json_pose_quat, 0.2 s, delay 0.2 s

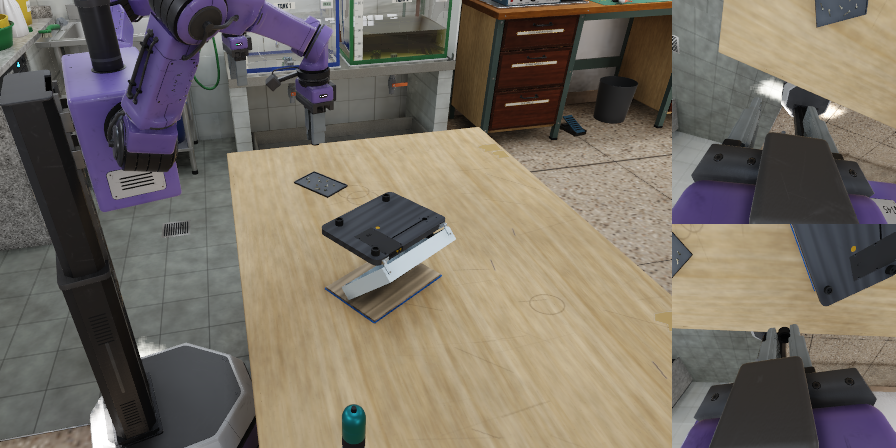R 433 -190 344, 0 0 -100, 1 -100 0, 17. L 402 300 341, 0 0 -100, 0 -100 0, 60. Base. Camera 7 -1210 827, 35 76 -55, 90 -43 -1
{"right": {"position": [0.433, -0.190, 0.344], "rotation": [0.002, -1.000, -0.004, 0.000], "gripper": 0.017}, "left": {"position": [0.402, 0.300, 0.341], "rotation": [0.001, -1.000, 0.000, 0.001], "gripper": 0.060}, "base": [0.000, 0.000, 0.000]}

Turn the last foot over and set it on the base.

{"right": {"position": [0.488, -0.233, 0.315], "rotation": [0.002, -0.993, -0.119, 0.001], "gripper": 0.012}, "left": {"position": [0.450, 0.273, 0.289], "rotation": [0.001, -0.999, -0.047, 0.003]}, "base": [0.000, 0.000, -0.001]}
